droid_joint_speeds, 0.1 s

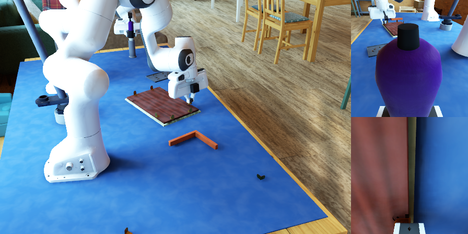R joints 32 32 0 122 -17 28 -62, 539 -70 39, 6 -13 -99, 94 33 1, 0. L joints -68 49 17 87 21 111 -150, 425 694 140, -14 -95 -28, -99 14 4, 32. Camera 60 -1442 758, 25 84 -49, 96 -29 -2

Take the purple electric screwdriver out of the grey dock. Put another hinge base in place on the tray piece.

[0.00, 0.02, 0.00, 0.01, 0.01, -0.05, 0.02, 1.00, 0.00, 0.00, 0.00, 0.00, 0.00, 0.00, 0.00, 1.00]
